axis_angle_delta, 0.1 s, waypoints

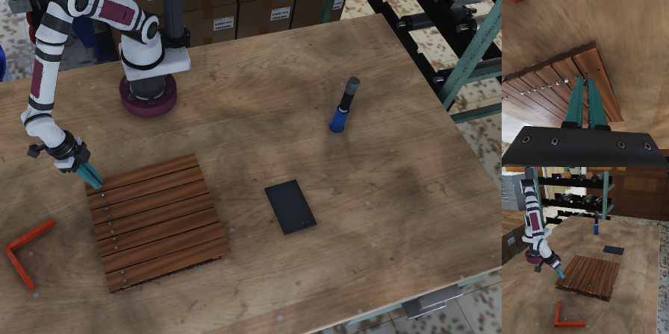R 302 -199 71, 20 32 -93, -89 46 -3, 6. Camera 1003 -117 1210, -47 24 -85, 32 94 8

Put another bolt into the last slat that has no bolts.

position: -0.2 -0.4 -0.8; rotation: 0.07 -0.35 -0.93 0.9; gripper: 0.0
